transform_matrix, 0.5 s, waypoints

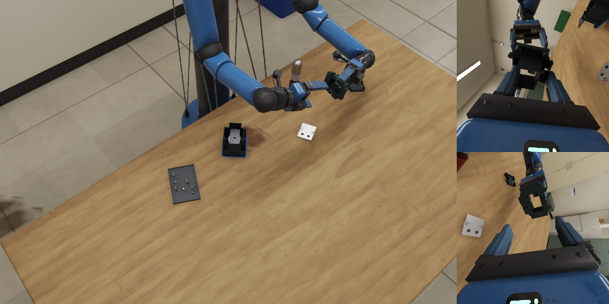R 521 -45 244, 17 91 -38, 26 33 91, 87. L 520 83 203, 23 -96 16, -8 -18 -98, 57. Base. Camera 1140 -924 1359, -45 37 -81, 63 77 -1
right matrix: -0.952 0.256 0.168 0.521 0.250 0.331 0.910 -0.045 0.177 0.908 -0.379 0.244; gripper: 0.087
left matrix: -0.971 -0.078 0.226 0.520 -0.209 -0.184 -0.961 0.083 0.117 -0.980 0.162 0.203; gripper: 0.057
base: 0.000 0.000 0.000

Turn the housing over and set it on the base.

right matrix: -0.952 0.255 0.170 0.521 0.251 0.331 0.910 -0.045 0.175 0.909 -0.379 0.244
left matrix: -0.952 -0.254 0.172 0.527 -0.082 -0.330 -0.940 0.018 0.296 -0.909 0.293 0.214; gripper: 0.047
